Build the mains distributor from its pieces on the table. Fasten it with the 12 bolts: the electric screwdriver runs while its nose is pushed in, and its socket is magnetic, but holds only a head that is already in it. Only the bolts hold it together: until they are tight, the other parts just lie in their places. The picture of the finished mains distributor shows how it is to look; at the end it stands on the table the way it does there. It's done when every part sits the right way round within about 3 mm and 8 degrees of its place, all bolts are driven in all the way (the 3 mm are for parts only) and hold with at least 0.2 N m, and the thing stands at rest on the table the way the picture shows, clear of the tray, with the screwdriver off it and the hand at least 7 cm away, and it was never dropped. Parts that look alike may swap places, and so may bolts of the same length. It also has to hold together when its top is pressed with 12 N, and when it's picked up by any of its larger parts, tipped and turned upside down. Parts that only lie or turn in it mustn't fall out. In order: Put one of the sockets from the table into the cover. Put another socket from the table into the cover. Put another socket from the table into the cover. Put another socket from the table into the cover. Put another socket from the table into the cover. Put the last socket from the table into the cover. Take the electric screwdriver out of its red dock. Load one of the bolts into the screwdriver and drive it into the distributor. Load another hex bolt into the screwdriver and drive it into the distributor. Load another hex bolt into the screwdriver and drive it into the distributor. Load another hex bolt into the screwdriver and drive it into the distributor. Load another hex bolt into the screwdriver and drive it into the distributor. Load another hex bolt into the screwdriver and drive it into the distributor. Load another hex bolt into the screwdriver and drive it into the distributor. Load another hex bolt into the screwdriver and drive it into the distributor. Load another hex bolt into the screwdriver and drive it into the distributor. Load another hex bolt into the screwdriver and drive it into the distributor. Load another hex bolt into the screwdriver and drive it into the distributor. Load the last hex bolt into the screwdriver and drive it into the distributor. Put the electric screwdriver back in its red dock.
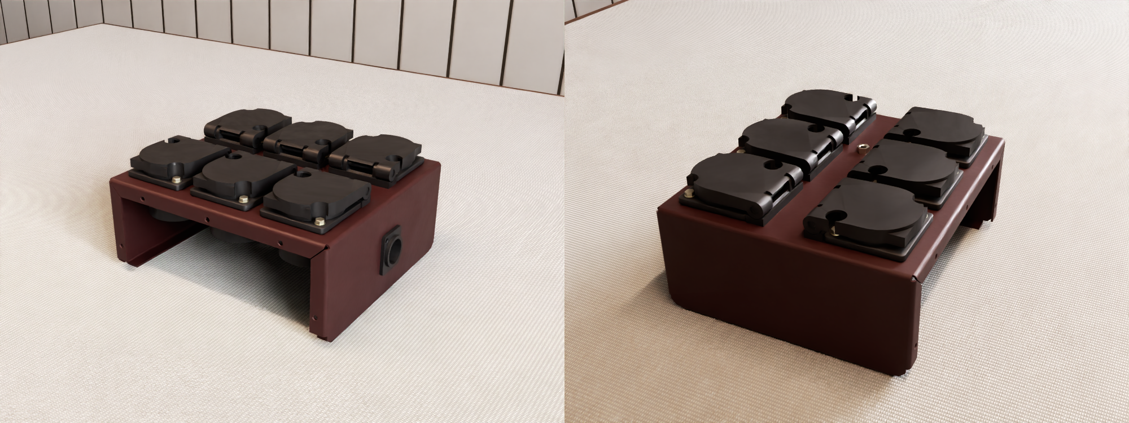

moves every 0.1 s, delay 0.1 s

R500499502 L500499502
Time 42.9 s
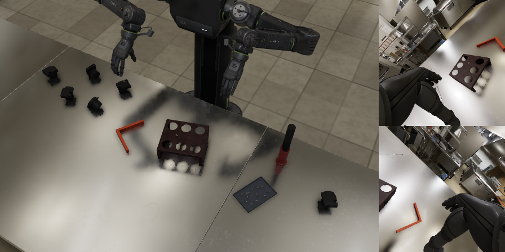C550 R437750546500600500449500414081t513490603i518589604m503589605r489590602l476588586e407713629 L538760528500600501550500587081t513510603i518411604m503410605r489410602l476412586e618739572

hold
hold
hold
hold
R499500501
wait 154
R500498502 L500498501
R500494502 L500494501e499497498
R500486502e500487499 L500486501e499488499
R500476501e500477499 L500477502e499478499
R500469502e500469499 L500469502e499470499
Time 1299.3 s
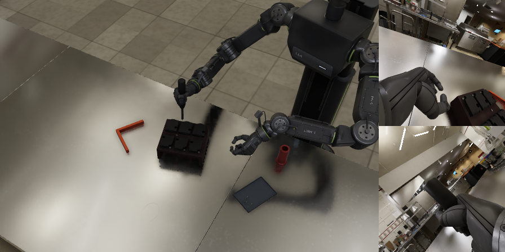C550 R493764509508493401401486493000t530555585i517530559m504528559r492525556l482525553e547788618 L539788475424552538530477592002t514471590i515449592m506463562r492466555l482467550e655764469

Rt499504498
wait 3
Rm500509489
Rr499512487l499510485
hold
hold
Rt498504498
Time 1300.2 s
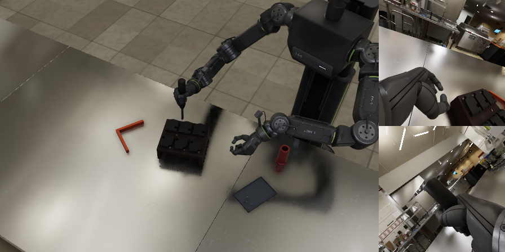C550 R493764509508493401401486493000t530555585i517530559m504528559r493525556l482525553e547788618 L539788475424552538530477592002t514471590i515449592m506463562r492466555l482467550e655764469

hold
hold
hold
hold
Ri501507486
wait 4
Ri501507487m501509490
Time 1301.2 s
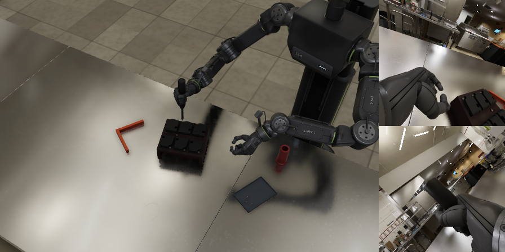C550 R493764509508493401401486493000t530555586i516530559m505529559r493525556l482525553e547788618 L539788475424552538530477592002t514471590i515449592m506463562r492466555l482467550e655764469

hold
hold
hold
Rm500509490
hold
hold
Rm499509490
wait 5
R502500501m500509489l499510484
R503504501
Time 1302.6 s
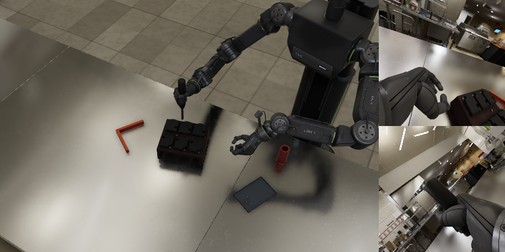C550 R493764509508493401401486493000t530555586i516530559m504529559r493525556l482525553e547788618 L539788475424552538530477592002t514471590i515449592m506463562r492466555l482467550e655764469

R503507501
R503509501
R502508501
R502506500
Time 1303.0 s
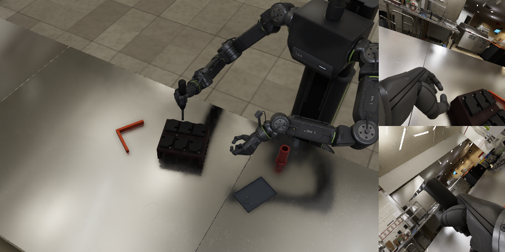C550 R494766509508492401401486493000t530555586i516530559m505529559r493525556l482525553e549789618 L539788475424552538530477592002t514471590i515449592m506463562r492466555l482467550e655764469

R502503500
R502502500
R501501500
R501501500r498512488
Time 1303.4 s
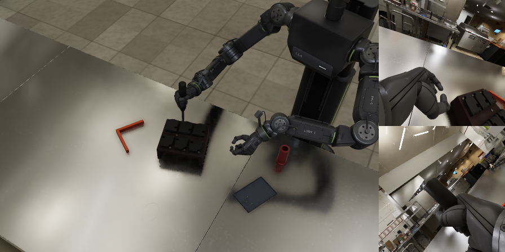C550 R494768509508493401401486493000t530555586i516530559m505529559r493525556l482525553e550790617 L539788475424552538530477592002t514471590i515449592m506463562r492466555l482467550e655764469

hold
R502500500
hold
hold
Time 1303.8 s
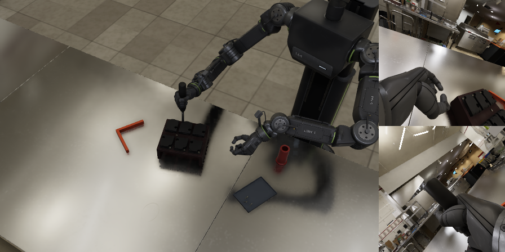C550 R494769509508493401401486493000t530555586i516530559m505529559r492525556l482525553e550791617 L539788475424552538530477592002t514471590i515449592m506463562r492466555l482467550e655764469

hold
Rr499512488l500510484
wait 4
Rt498504497
Ri502508488
Rr499512487
hold
hold
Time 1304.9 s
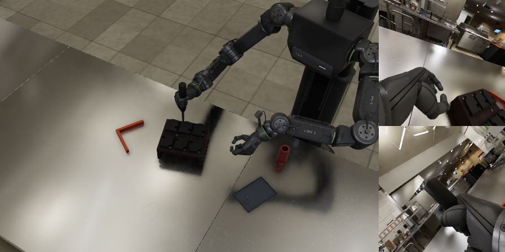C550 R494769509508493401401486493000t530555585i517530559m505529559r493525556l482525553e550791617 L539788475424552538530477592002t514471590i515449592m506463562r492466555l482467550e655764469

hold
hold
hold
Rl499510485
hold
Rt499503499i501507487
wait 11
Rr498512487
Rt498504497
hold
hold
hold
hold
hold
hold
Rt498503499
hold
hold
hold
Rl499510485
hold
hold
hold
Rr499512488
hold
hold
hold
hold
hold
Rm500509490
hold
hold
hold
Rt499504497
Rr499512487
R501499500
R501500500
Rt498503498
R502500500
R502501500
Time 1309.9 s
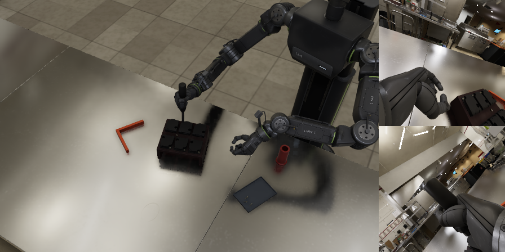C550 R494769509508493401401486493000t530555585i517530559m505529559r493525556l482525553e550791617 L539788475424552538530477592002t514471590i515449592m506463562r492466555l482467550e655764469

R501502501
R501503500
R501503500
R501504500t498503499
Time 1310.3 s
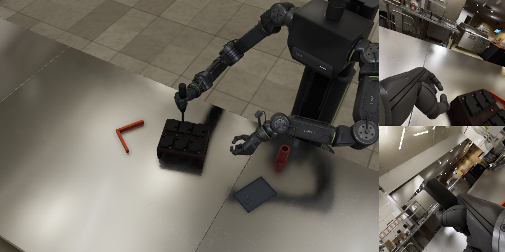C550 R494770509508493401401486493000t530555585i517530559m505529559r493525556l482525553e551791617 L539788475424552538530477592002t514471590i515449592m506463562r492466555l482467550e655764469

R501504500m500509489
R501504500
Rl499510484
hold
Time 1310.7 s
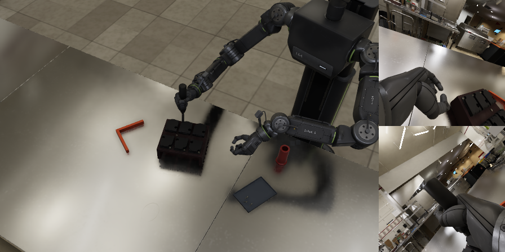C550 R494771509508493401401486493000t530555586i517530559m505529559r493525556l482525553e551791617 L539787475424552538530477592002t514471590i515449592m506463562r492466555l482467550e655764469

Rt499503498
hold
Rr498512487
hold
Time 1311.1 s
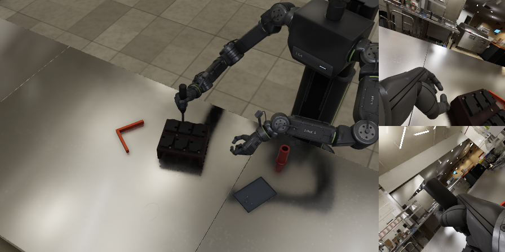C550 R494771508509493401401485492000t530555585i517530559m505529559r493525556l482525553e551791617 L539787475424552538530477592002t514471590i515449592m506463562r492466555l482467550e655764469

hold
R501503500
hold
hold
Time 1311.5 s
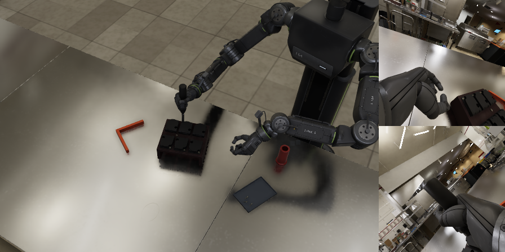C550 R494771508509493401401485493000t530555585i517530559m505529559r492525556l482525553e551791616 L539787475424552538530477592002t514471590i515449592m506463562r492466555l482467550e655764469

hold
hold
Rt498504498
R501503501
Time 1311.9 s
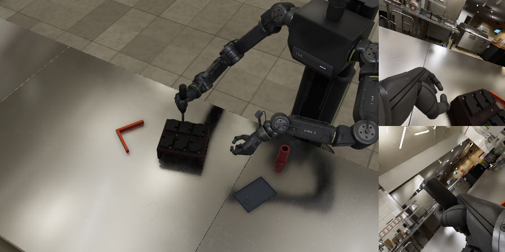C550 R494771508509494401401485492000t530555585i517530559m505529559r492525556l482525553e551791616 L539787475424552538530477592002t514471590i515449592m506463562r492466555l482467550e654764469

hold
Rm499509489
R500503500499500499500
hold
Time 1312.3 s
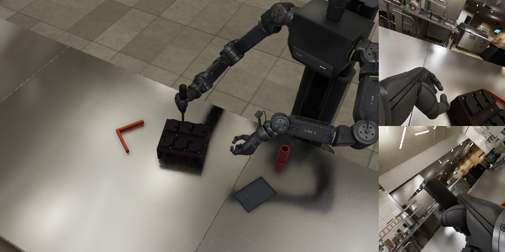C550 R494771508509494401401485492000t530555586i517530559m505529559r492525556l482525553e551791616 L539787475424552538530477592002t514471590i515449592m506463562r492466555l482467550e655764469

hold
hold
hold
R501503501r499512488
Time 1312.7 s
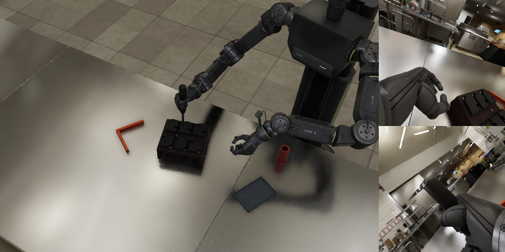C550 R494771508509494401401486492000t530555586i517530559m504529559r492525556l482525553e551791616 L539787475424552538530477592002t514471590i515449592m506463562r492466555l482467550e654764469

hold
hold
R501503500
Rm500509490
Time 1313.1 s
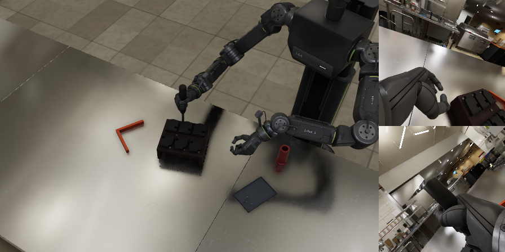C550 R494772508509493401401485492000t530555586i517530559m504529559r493525556l482525553e551791616 L539787475424552538530477592002t514471590i515449592m506463562r492466555l482467550e654764469

hold
R501503500
R500503500
hold
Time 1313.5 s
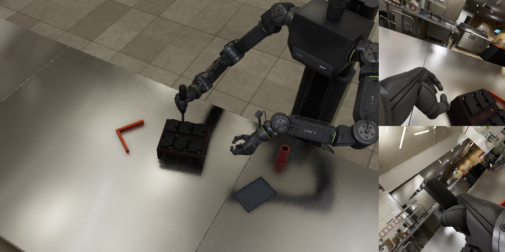C550 R494772508509494401401485492000t530555586i517530559m504529559r493525556l482525553e551791616 L539787475424552538530477592002t514471590i515449592m506463562r492466555l482467550e654764469

R500503500
hold
hold
R501503501
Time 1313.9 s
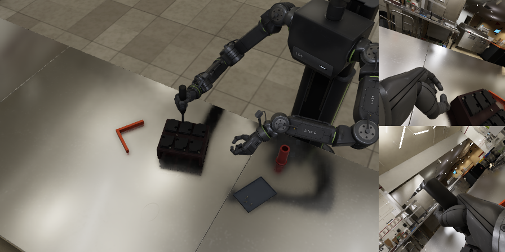C550 R494772508509494401401486492000t530555586i517530559m504529559r493525556l482525553e551791616 L539787475424552538530477592002t514471590i515449592m506463562r492466555l482467550e654764469

hold
hold
R501503500l499510485
hold
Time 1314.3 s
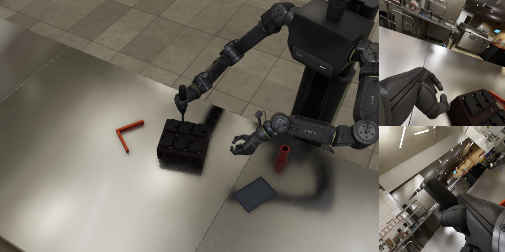C550 R494772508509494401401486492000t530555586i517530559m505529559r493525556l482524553e551791616 L539787475424552538530477592002t514471590i515449592m506463562r492466555l482467550e654764469

hold
hold
hold
R501503501r498512487
hold
hold
Ri500507487
hold
hold
hold
hold
Ri501507487
hold
Rm500509489
hold
Rr499512488
hold
hold
hold
hold
Ri502507487
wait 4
Rl500510485
hold
Rl499510485
hold
Ri501508488
Rt499505497
hold
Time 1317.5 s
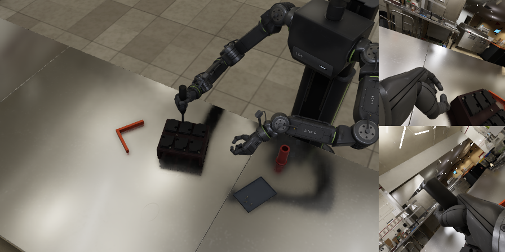C550 R494772508509494401401485492000t530555586i517530559m505529559r493525556l482525553e551792616 L539787475424552538530477592002t514471590i515449592m506463562r492466555l482467550e654764469

Rm500509490
Rr498512487
hold
hold
Rt498504498
hold
hold
Ri501507487
hold
hold
hold
hold
hold
Rm499509489
Rt498504498
hold
hold
hold
Rr499512488
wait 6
Rt498504497
Rm500509490
hold
hold
hold
Rt498503498
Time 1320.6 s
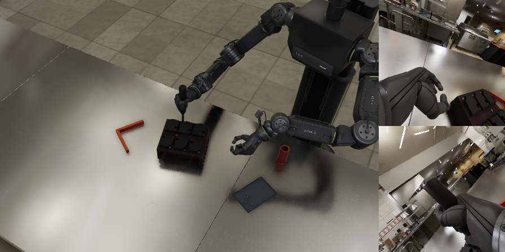C550 R494772508509494401401485492000t530555585i517530559m505529559r493525556l482525553e551792616 L539787475424552538530477592002t514471590i515449592m506463562r492466555l482467550e654764469

hold
hold
hold
Rr498512487
Rm500509489
hold
hold
hold
hold
hold
Rt499503499
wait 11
Rt498504497
hold
hold
hold
Rr499512488
hold
hold
hold
hold
hold
hold
hold
R501502500
R501499500l498510486
R501496500
R501493501
R501490501t498504498l499510485
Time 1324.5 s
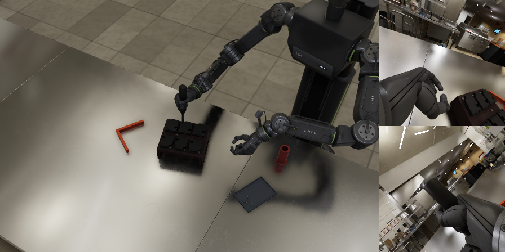C550 R494772508509494401401486492000t530555585i517530559m505529559r493525556l482525553e551791616 L539787475424552538530477592002t514471590i515449592m506463562r492466555l482467550e654764469

R501485500
R502476500e488489502
R502470499
R501469499
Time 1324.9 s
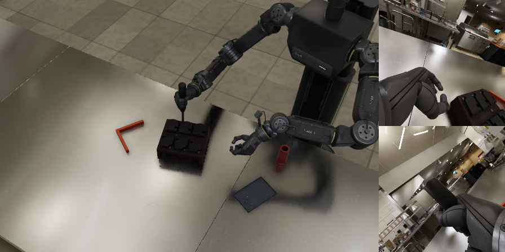C550 R494768508508493401401486493000t530555585i516530559m505529559r493525556l482525553e549790617 L539787475424552538530477592002t514471590i515449592m506463562r492466555l482467550e655764469

R500473500r498512487
R501480500
hold
Rr499512487
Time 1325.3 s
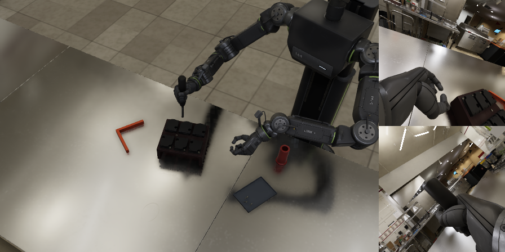C550 R494759508508492401401486493000t530555585i516530559m505529559r492525556l482525553e545785618 L539788475424552538530477592002t514471590i515449592m506463562r492466555l482467550e655764469

Rl500510485
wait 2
Rt499504498
hold
B501496500
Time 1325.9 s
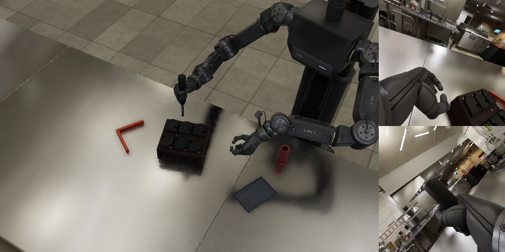C550 R494758508509492401401486493000t530555585i516530559m505529559r493525556l482525554e544785618 L539787475424552538530477592002t514471590i515449592m506463562r492466555l482467550e655764469

B504484500
B508469500
Rl499509484 B511458500
R495501505 B512456500
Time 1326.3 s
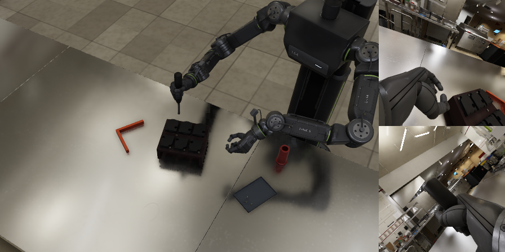C550 R488757512509492401401486493000t530555586i516530559m505529559r493525556l482525553e539785621 L533787479424552538530477592002t514471590i515449592m506463562r492466555l482467550e649764472

B510464500
B506479500
hold
hold
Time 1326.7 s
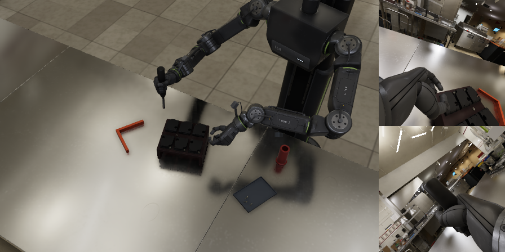C550 R474758520509492401401487493000t530555586i516530559m505529559r493525556l482525553e525785629 L519788487424553538530477593002t514471590i515449592m506463562r492466555l482467550e636764480

Rt498505497
hold
hold
hold
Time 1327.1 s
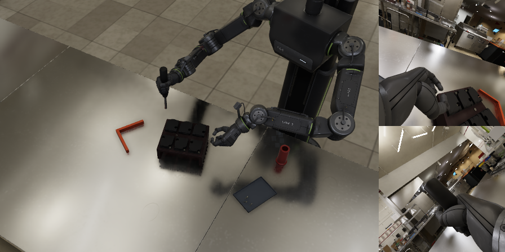C550 R475758519509492401401486493000t530555586i516530559m505529559r493525556l482525553e526785629 L521787486424552538530477592002t514471590i515449592m506463562r492466555l482467550e636764480

hold
hold
hold
hold
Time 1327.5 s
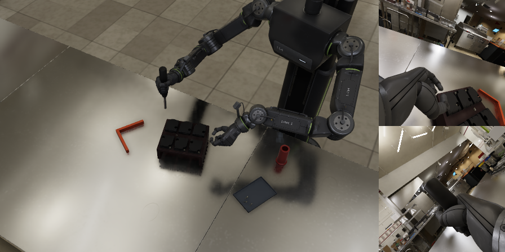C550 R475758519509492401401486493000t530555586i516530559m505529559r493525556l482525553e526785629 L521787486424552538530477592002t514471590i515449592m506463562r492466555l482467550e636764480

hold
hold
hold
hold
Rm499509490
Rt498504498l500510484
hold
hold
hold
hold
hold
Rm500509489
Rt499504497
hold
hold
Rl499510484
Rm500509490
hold
hold
hold
hold
hold
hold
Rt498503498
hold
Ri502507487m501509489
hold
hold
hold
hold
Rm499509490
Ri501507487
hold
hold
hold
Rt498504498
hold
hold
hold
hold
Rr498512488
hold
hold
hold
Rt499504498
hold
Rm500509489
Rr499512488
hold
hold
hold
hold
Rt498505497
hold
hold
hold
hold
Rr499512487
hold
hold
hold
hold
hold
hold
hold
hold
hold
hold
Rt498504498
hold
hold
hold
hold
hold
hold
hold
hold
Rt498504497r498512488
Rm500509490
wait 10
Ri501508487
hold
Rr499512487
Rt499503498
hold
hold
hold
hold
L502500499500499499500
L505502496500498497500
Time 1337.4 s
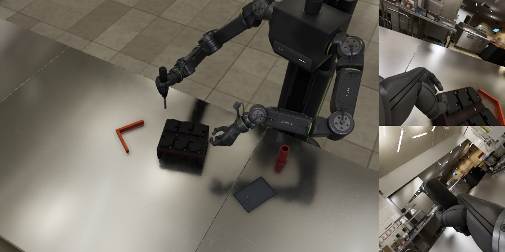C550 R475758519509492401401486493000t530555585i516530559m505529559r493525556l482525553e526785629 L521788486424552538530477592002t514471590i515449592m506463562r492466555l482467550e636764480

L510506491499495494500
Rt499504498 L515510486499493491500
L519514481499490487500
Rm500509489 L521517478499488484500i500501500
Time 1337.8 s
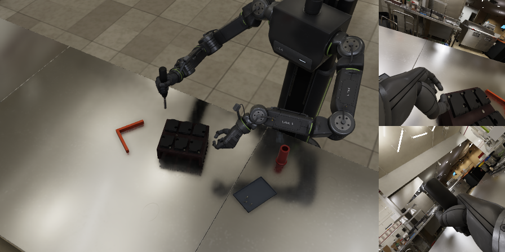C550 R475758519509492401401486493000t530555585i516530559m505529559r493525556l482525553e526785629 L524790483426558533523476594002t514471590i515449592m506463562r492466555l482467550e637764480

Rt498504498 L523518475498486482500
L524519475498486482500e496492498
L525520474498486482500
L525520473498486482500
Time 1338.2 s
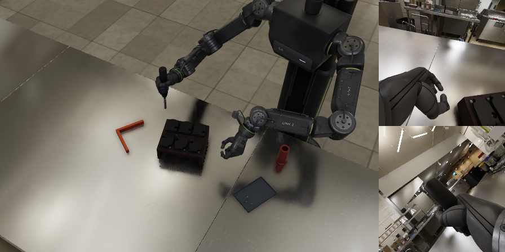C550 R475758519509492401401486493000t530555585i516530559m505529559r493525556l482525553e526785629 L531797474434572522504475597002t514471590i515450592m506463562r492466555l482467550e636762479

L525521472498485481500e490489498
L524520472498485481500e487482497
L523520472498485481500e484476497
L524520473498486481500t500499500e482476499
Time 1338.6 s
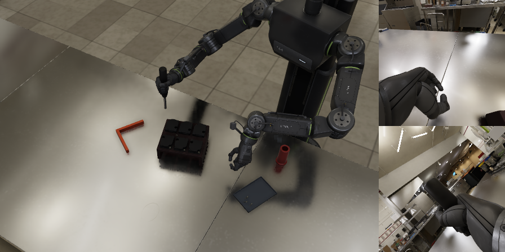C550 R475758519509492401401486493000t530555585i516530559m505529559r493525556l482525553e525785629 L539805464448585510483478596002t514471590i515450592m506463562r492466555l482467550e634759478

L525521473498486481500e480477501
L526521473498486482500e479480503
L526521473498485482500e476484506
L524521473498485482500e472487509
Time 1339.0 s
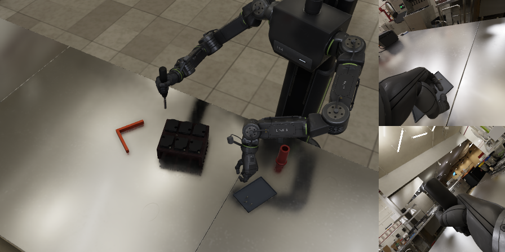C550 R475758519508492401401486493000t530555585i516530559m505529559r493525556l482525553e526785629 L548813455467594502463485592001t514470590i515450592m506463562r492466555l482467550e629751478

L523521474498486482500e469491513
L521521476498487483500
L518521481499490486500e471504517
L513521489499493491500
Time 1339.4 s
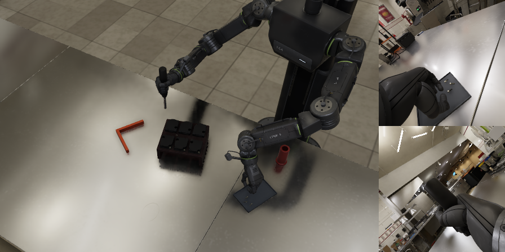C550 R475758519508492401401486493000t530555585i516530559m505529559r493525556l482525553e526785629 L555820446486599496447496585001t514470590i515450592m506463562r492466555l482467550e620748481

L507517495e482505513
L503510499
R502496501l499510485
R502489501 L501501501500500500500
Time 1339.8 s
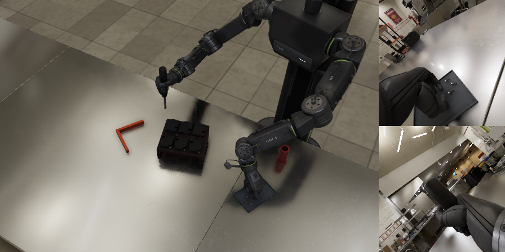C550 R475758519509492401401486493000t530555585i516530559m505529559r493525556l482525553e526784629 L558826444492600495443499582001t514470590i515450592m506463562r492466555l482467550e615749485

R505481497500500498500
R513476486499499493500i501507487
R521477474498499488500 L502499500
R529483463497498483500e498504463
